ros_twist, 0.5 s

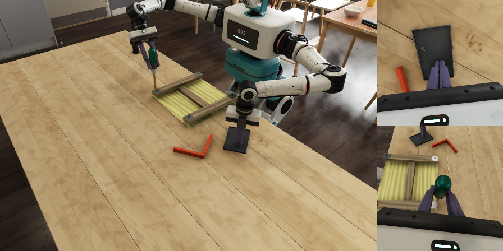R 563 -144 204, 7 62 -78, 99 -12 0, 32. L 458 338 15, 1 0 -100, -61 80 -1, 2. Base. Camera 1138 889 839, -46 -61 -65, -80 60 -1

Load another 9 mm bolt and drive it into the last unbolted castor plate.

right_twist: {linear: {x: -0.031, y: 0.060, z: 0.019}, angular: {x: -0.01, y: 0.00, z: 0.06}}
right_gripper: {position: 0.000}
left_twist: {linear: {x: -0.003, y: -0.041, z: 0.041}, angular: {x: -0.30, y: 0.03, z: 0.22}}
left_gripper: {position: 0.000}
cmd_vel: {linear: {x: 0.000, y: 0.000}, angular: {z: 0.000}}
